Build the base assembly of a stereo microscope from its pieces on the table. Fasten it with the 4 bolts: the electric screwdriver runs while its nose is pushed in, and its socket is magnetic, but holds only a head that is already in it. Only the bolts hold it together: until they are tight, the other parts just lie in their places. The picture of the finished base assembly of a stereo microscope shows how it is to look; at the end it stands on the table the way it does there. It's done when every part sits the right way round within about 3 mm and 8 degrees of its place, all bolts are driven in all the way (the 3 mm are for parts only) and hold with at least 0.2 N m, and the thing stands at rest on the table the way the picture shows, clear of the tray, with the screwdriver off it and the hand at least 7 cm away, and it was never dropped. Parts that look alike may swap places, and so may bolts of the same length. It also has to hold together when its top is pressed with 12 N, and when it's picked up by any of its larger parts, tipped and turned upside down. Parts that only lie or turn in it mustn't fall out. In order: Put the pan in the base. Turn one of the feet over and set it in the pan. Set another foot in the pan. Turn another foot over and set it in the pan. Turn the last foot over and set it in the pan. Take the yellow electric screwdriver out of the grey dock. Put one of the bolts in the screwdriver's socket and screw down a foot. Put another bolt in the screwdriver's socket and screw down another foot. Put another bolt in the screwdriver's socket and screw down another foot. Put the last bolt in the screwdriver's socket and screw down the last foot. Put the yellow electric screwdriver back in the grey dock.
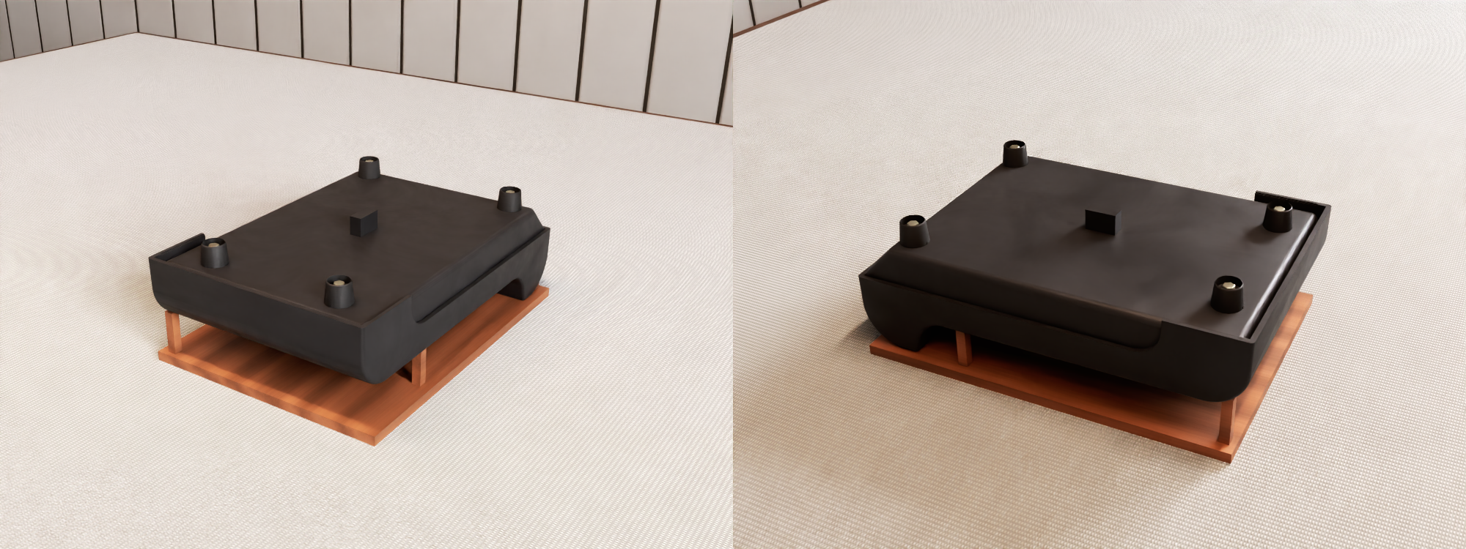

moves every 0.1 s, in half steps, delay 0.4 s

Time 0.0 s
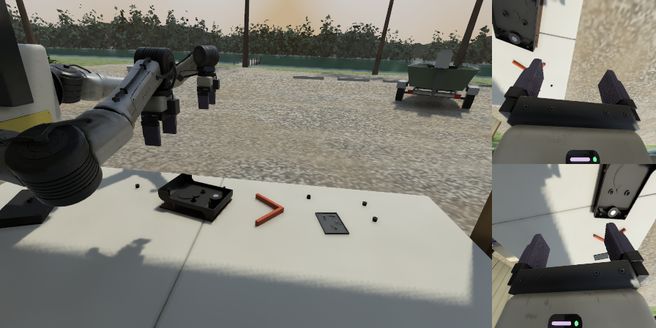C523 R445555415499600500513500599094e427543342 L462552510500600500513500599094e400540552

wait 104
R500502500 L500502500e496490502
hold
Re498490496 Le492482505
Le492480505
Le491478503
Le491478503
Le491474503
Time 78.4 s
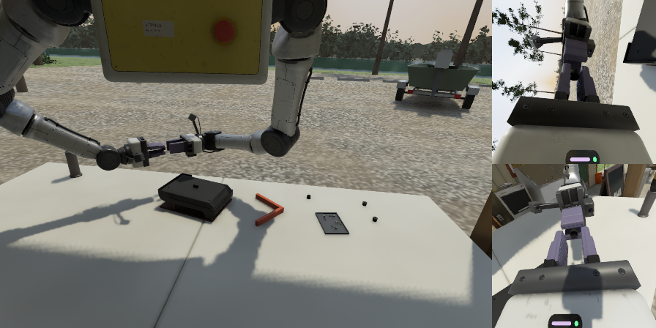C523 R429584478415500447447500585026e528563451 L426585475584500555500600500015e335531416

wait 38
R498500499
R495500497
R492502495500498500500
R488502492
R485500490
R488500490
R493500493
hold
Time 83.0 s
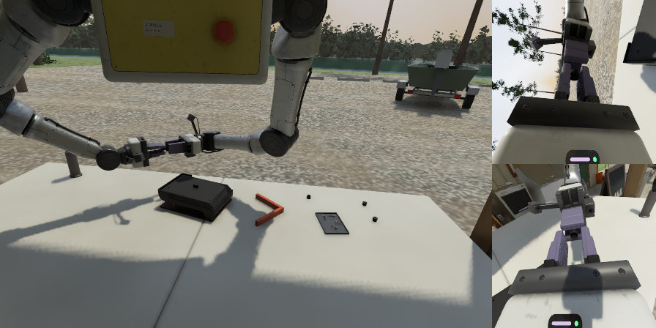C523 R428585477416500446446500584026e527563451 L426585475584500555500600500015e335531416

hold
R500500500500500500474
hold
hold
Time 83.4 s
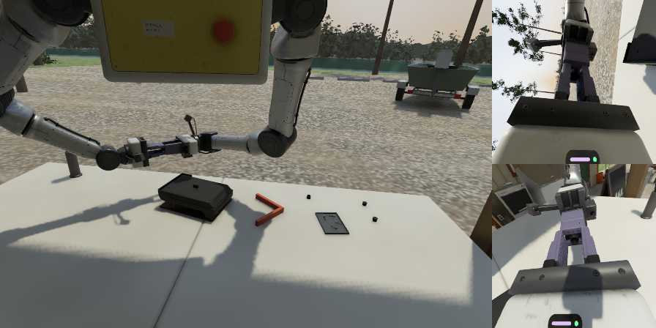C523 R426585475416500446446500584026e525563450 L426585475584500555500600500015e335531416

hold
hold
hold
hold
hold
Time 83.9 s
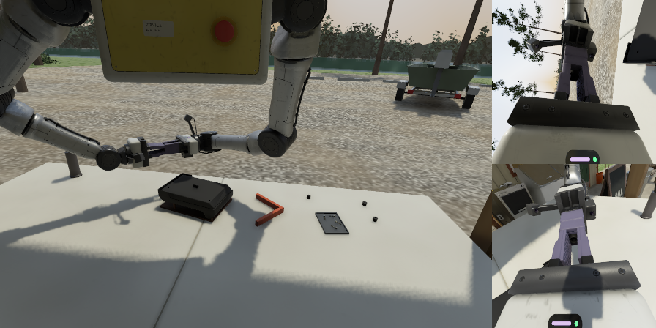C523 R426585475416500446446500584014e525563450 L426585475584500554500600500015e335531416

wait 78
L501500503500500500515
L501500503500500500511
hold
R498498499 L500500500
hold
R502500501 L497500498
R507500504503500499500 L492500495
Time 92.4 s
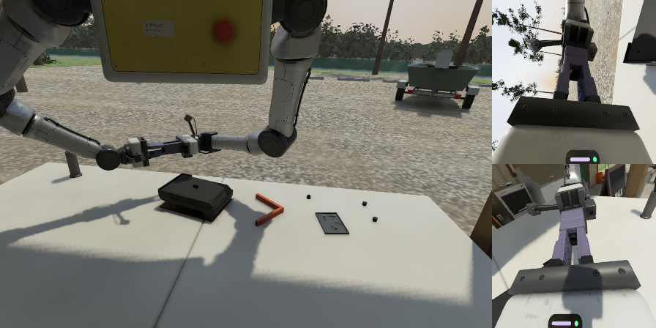C523 R426585475416500446446500584014e525563450 L426585475584500554500600500022e335531416

R520504506509500494500 L475496486
R534508503518498488500 L458490480
R547514497530498479500 L441480481
R560516492542496472500e583482519 L427468484
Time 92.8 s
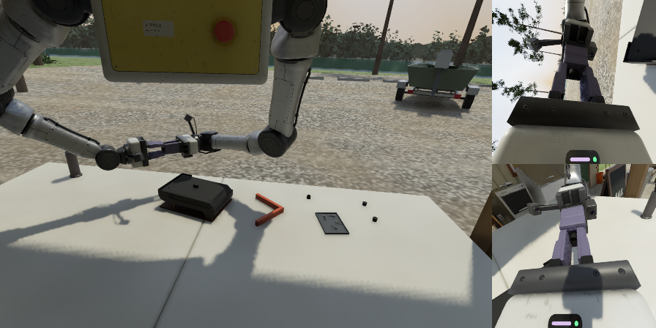C523 R426585475416500446446500584014e525563450 L425585475584500554500600500026e335531416

R568518487547492468500 L422460487
R570522484548490467500 L427458491
R569524478549488465500 L444464494
R569524478548484462500 L462476496
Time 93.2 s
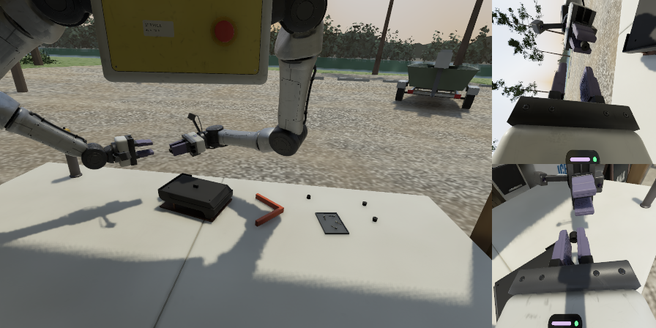C523 R434587475418520447444492583014e534562452 L415581471584500555500600500026e331525413

R571524479547482461500 L481488500
R572524480544480462500
R574524479542480461500 L500500500
R571522479541478460500
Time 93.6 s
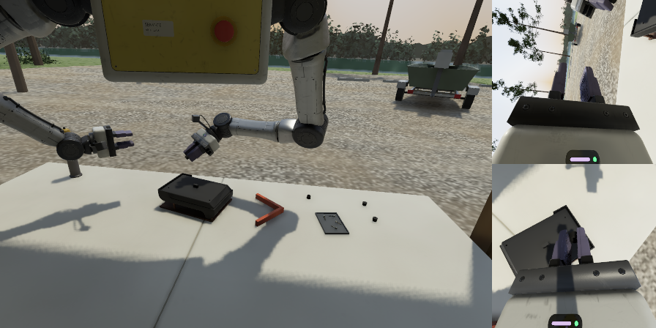C523 R450592471432558455434478572014e552556456 L400573469584500554500600500026e323512408

R568524480539476459500
R568528480537476457500
R558532481531478460500
R545536486524482468500
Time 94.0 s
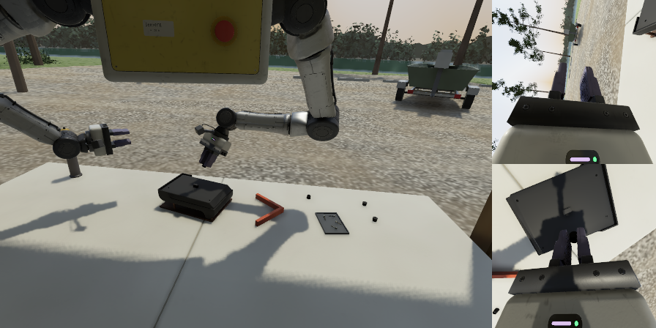C523 R466597466460587472418479553014e563551458 L399572469584500554500600500026e322510407

R529536493515488477500
R515534495508494488500
R504526498503498495500
R501518498
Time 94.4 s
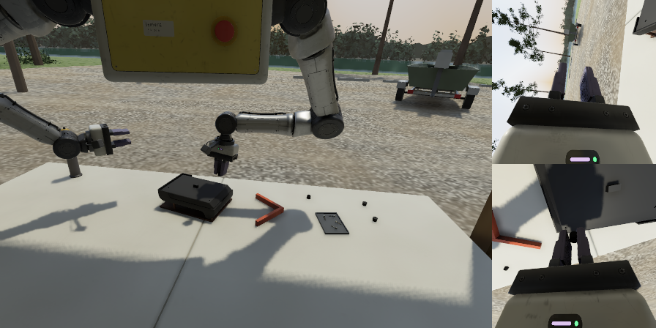C523 R480604462491599492406494534014e565549459 L399572469584500554500600500026e322510407

hold
R500502500
R500500500
hold
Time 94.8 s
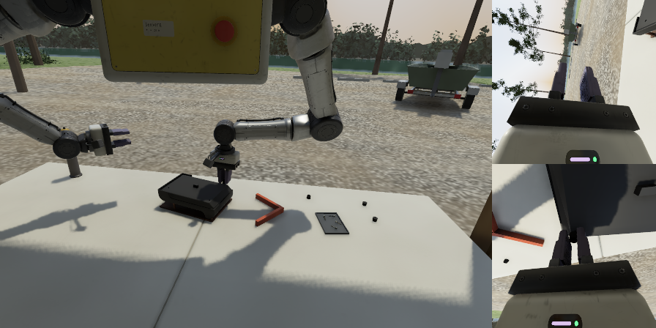C523 R483610461500600498404500530014e563551458 L399572469584500554500600500026e322510407

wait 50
R500502500
R499502502
R499504502
R499506502
R499506502
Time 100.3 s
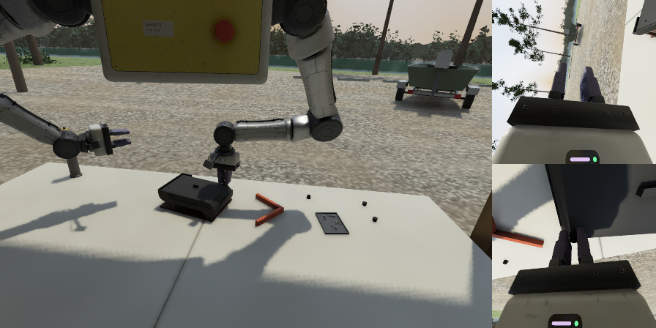C523 R483611461500600498404500530014e563551457 L399572469584500554500600500026e322510407

R499504502
R500504500
hold
hold
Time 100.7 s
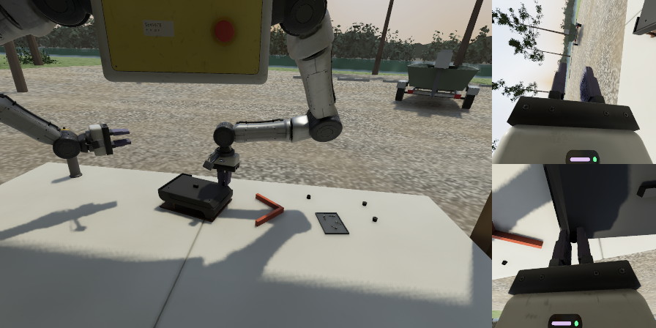C523 R482612462500600498404500530014e563551457 L399572469584500554500600500026e322510407

hold
hold
hold
hold
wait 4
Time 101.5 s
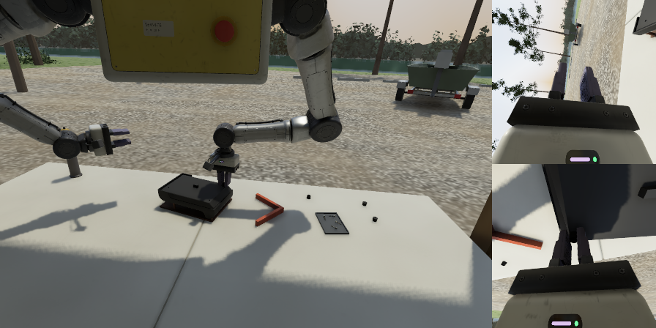C523 R482613462500600498404500530014e563552457 L399572469584500554500600500026e322510407

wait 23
R500500500500500500514
R500500500500500500513
hold
hold
hold
hold
hold
R502496501
R502490501
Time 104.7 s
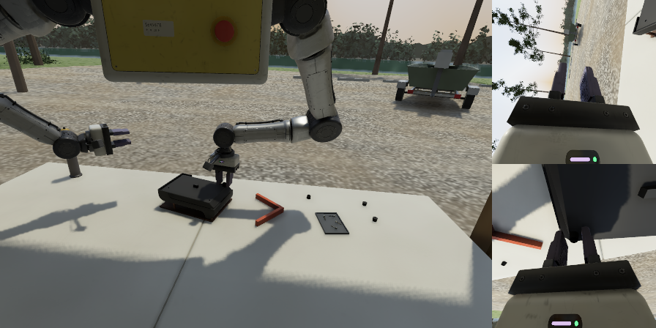C523 R482613462500600498404500530027e563551457 L399572469584500554500600500026e322510407

R513484502e513488509
R528480504
R555482507
R578490508
R593498511
R599506512e580446483
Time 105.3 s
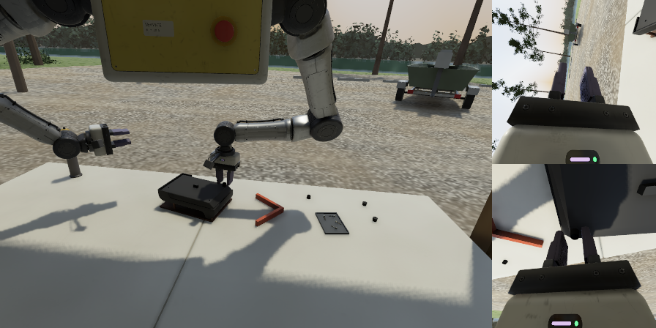C523 R483611462500600498404500530027e564550458 L399572469584500554500600500026e322510407

R601510511
R601512513
R599514512501500498500
R601516513
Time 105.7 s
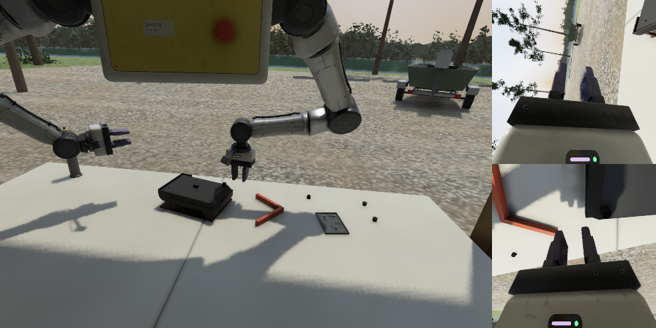C523 R499608464500600498404500530027e578543456 L399572469584500554500600500026e322510407

R599516512e551442481
R601518511
R601520511502500501500
R600522508
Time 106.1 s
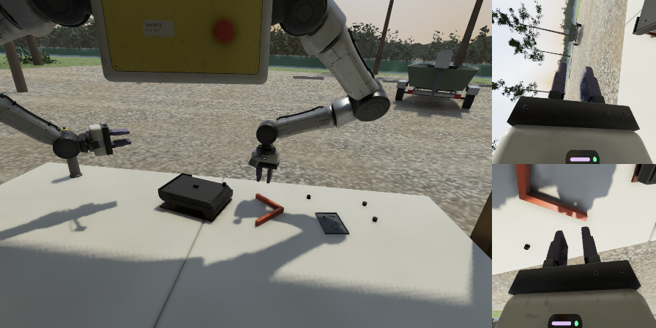C523 R521611467500600498405501530027e594530451 L399572469584500554500600500026e322510407

R593526508
R582530510
R562534507
R540536505
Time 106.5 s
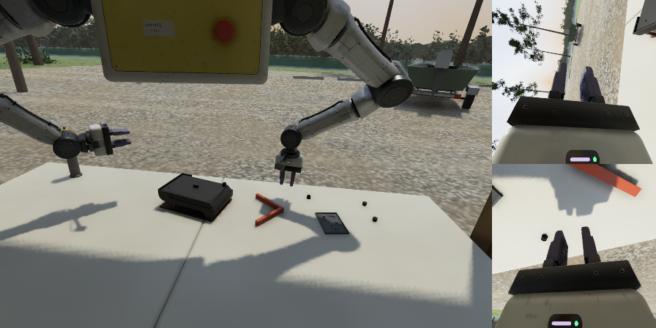C523 R544615469500600499405500530027e604519446 L399572469584500554500600500026e322510407

R519532503
R506520502
R500510500
hold
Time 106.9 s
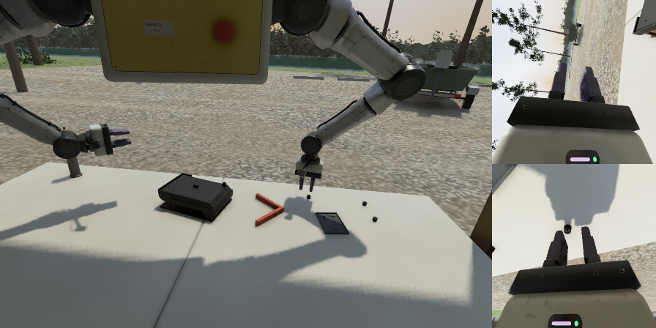C523 R562621471499600499405500530027e607514443 L399572469584500554500600500026e322510407

hold
hold
hold
hold
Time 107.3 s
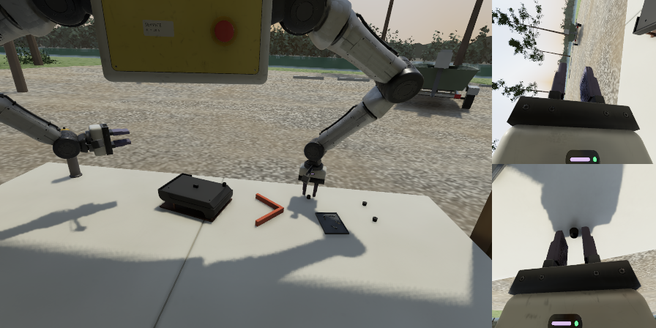C523 R564626471499600499405500530027e606516443 L399572469584500554500600500026e322510407

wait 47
R502504501
R502510501
R499514502
R497514501
R500512500
hold
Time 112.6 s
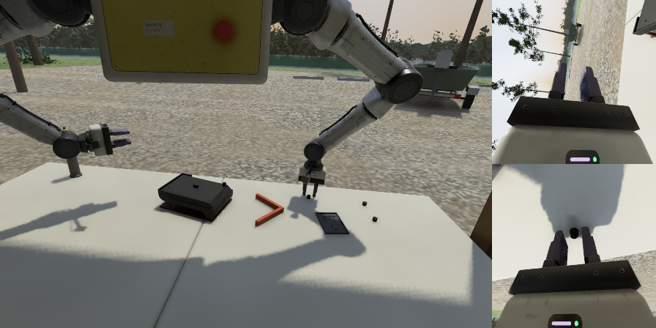C523 R564627472500600500405500530027e606516443 L399572469584500554500600500026e322510407

R500500500
R500498500500500500474
R500500500
hold
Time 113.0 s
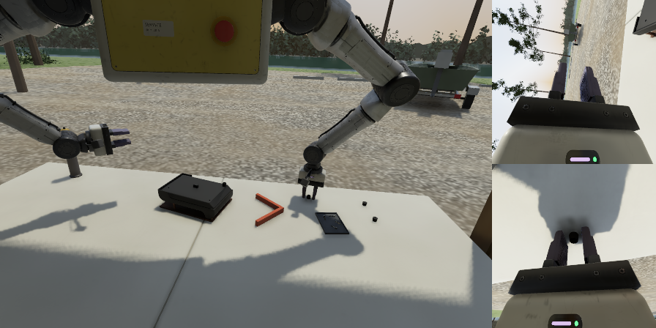C523 R564630472500600500405500530027e605518443 L399572469584500554500600500026e322510407

hold
hold
hold
hold
hold
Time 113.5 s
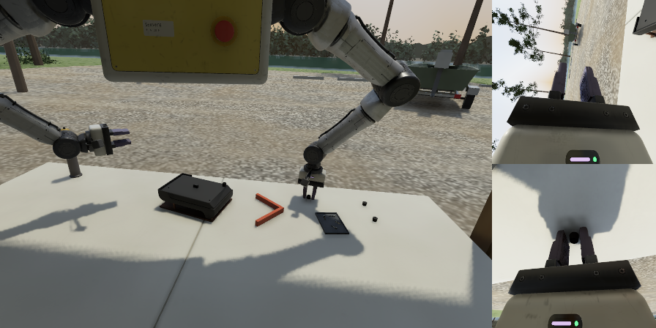C523 R564629472500600500405500530017e605518443 L399572469584500554500600500026e322510407

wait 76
R500498500
R500492500
R494482498500498500500
R480470494500494500500
R464464486500490500500e507486504
R442462476500488500500
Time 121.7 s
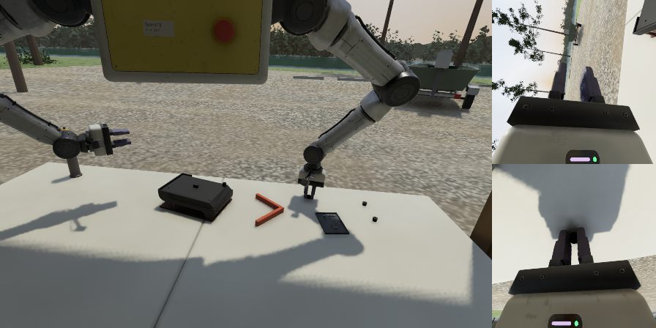C523 R564629472500600499405500530014e605518443 L399572469584500554500600500026e322510407

R423464471500484500500
R412470466500480500500
R409474464500480500500
R409476464500480500500
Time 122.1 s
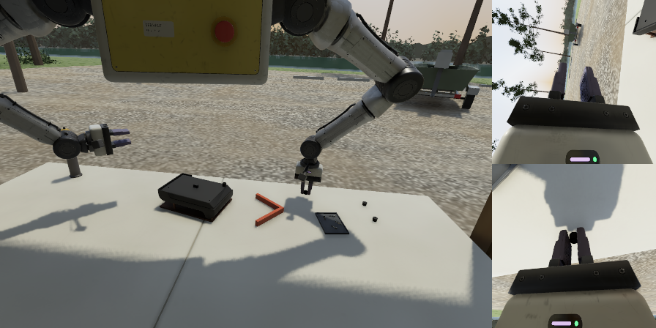C523 R558622470500600500403500525014e606516443 L399572469584500554500600500026e322510407

R407476463500480500500e466542519
R405478462498480499500
R406480465500480500500
R406480465499480502500
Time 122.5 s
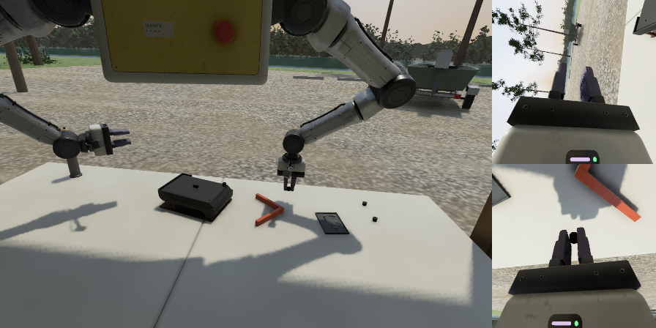C523 R539616462500600500401500510014e604520444 L399572469584500554500600500026e322510407

R409480464499480502500
R406482465500480500500e431556522
R404482464500480500500
R406482465500480500500
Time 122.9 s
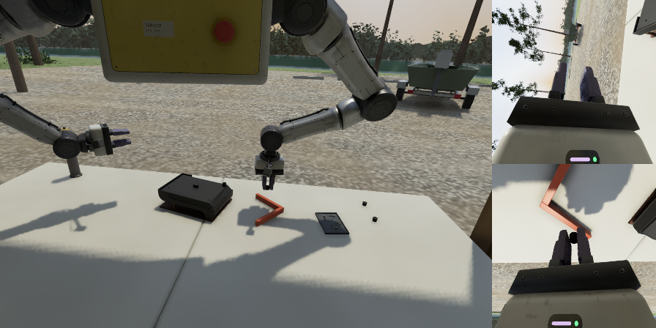C523 R519611454500600500400500495014e595531448 L399572469584500554500600500026e322510407

R409486464498480499500
R408490466500482500500e406548515
R411496468500482500500
R425504472500484500500
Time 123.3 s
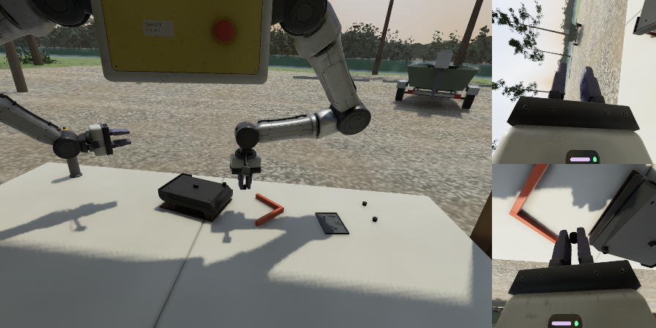C523 R498606446500600499402500479014e580543452 L399572469584500554500600500026e322510407

R444516476500488500500
R468524486500492500500
R486526496
R496520499
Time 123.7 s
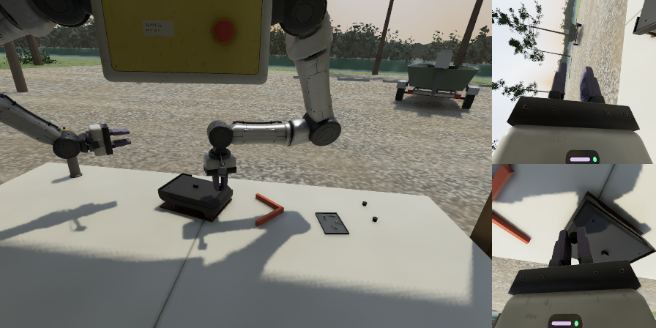C523 R478605439500600499406500465014e560554455 L399572469584500554500600500026e322510407

R498514499
hold
hold
hold
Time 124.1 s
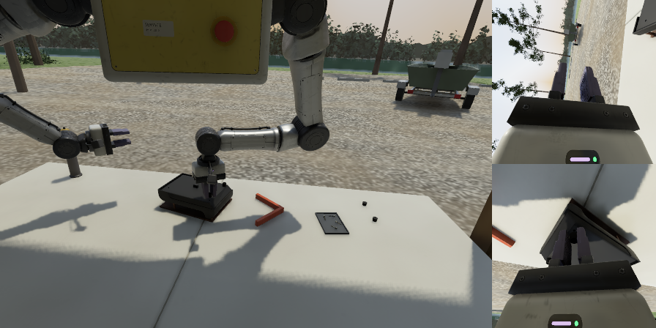C523 R472610436501600499408500461014e551558453 L399572469584500554500600500026e322510407

hold
hold
hold
hold
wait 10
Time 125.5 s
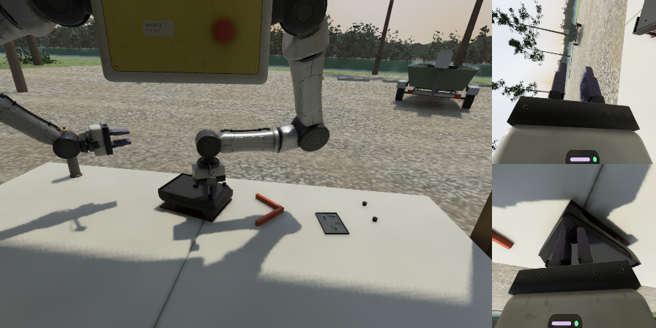C523 R472611436500600499408500461014e551558453 L399572469584500554500600500026e322510407

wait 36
R502502501
R502504501499500502500
R500506500
R500506500499500502500
R500504500
R500504500
hold
hold
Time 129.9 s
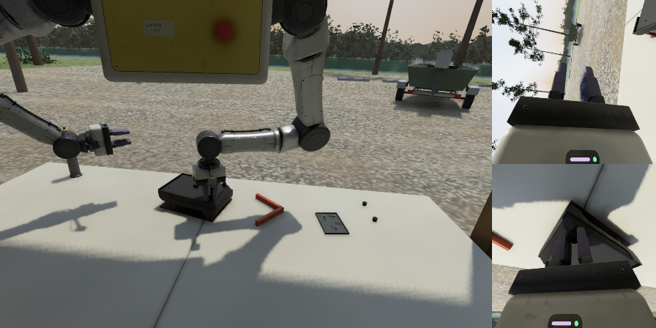C523 R472612436500600499408499461014e552558453 L399572469584500554500600500026e322510407

hold
hold
hold
hold
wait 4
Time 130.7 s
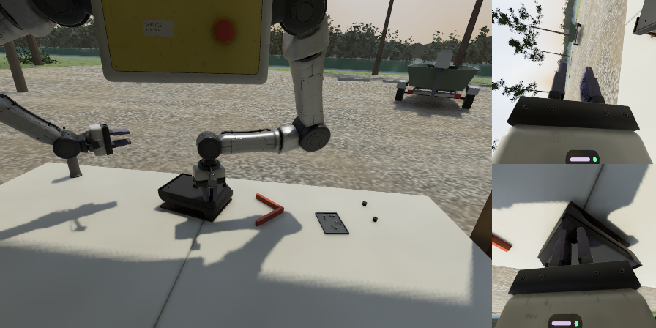C523 R472613436499600499408499461014e552558452 L399572469584500554500600500026e322510407

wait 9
R500500500500500500514
R500500500500500500512
hold
hold
hold
hold
R500498500
R502492501e499496509
R502484501
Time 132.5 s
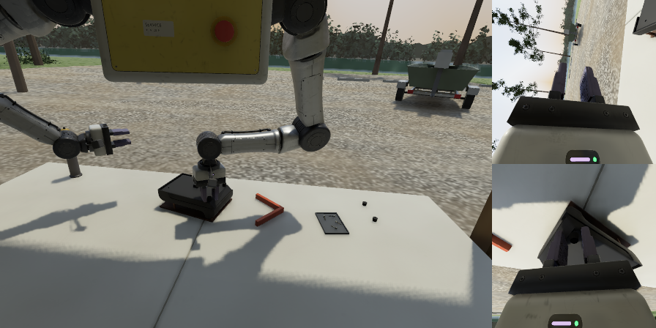C523 R472613436499600499408499461026e552558452 L399572469584500554500600500026e322510407

R500476500
R501474498
R500478500
R500486500
hold
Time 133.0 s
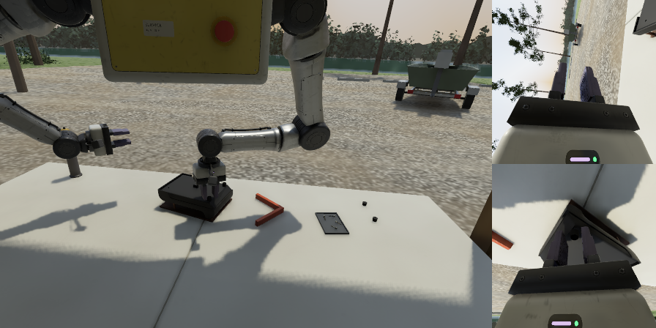C523 R472610436499600499408499461026e552558454 L399572469584500554500600500026e322510407

hold
R500500500
hold
hold
